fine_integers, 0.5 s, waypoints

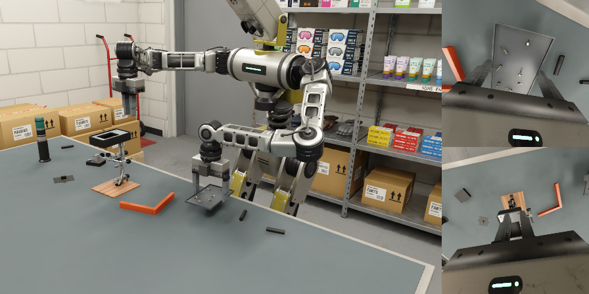R 489 -223 272, 0 0 -100, -26 96 0, 20. L 400 111 57, 0 0 -100, -31 95 0, 96. Base. Camera 1102 949 595, -63 -71 -33, -75 66 2
48931,-22278,27195,4175,-31123,-36,1989,39964,11146,5737,4947,-31001,-61,9583,0,0,0

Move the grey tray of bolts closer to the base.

48889,-22286,27224,4195,-31101,-83,1989,39774,10808,3968,4917,-31016,-61,8578,0,3,2
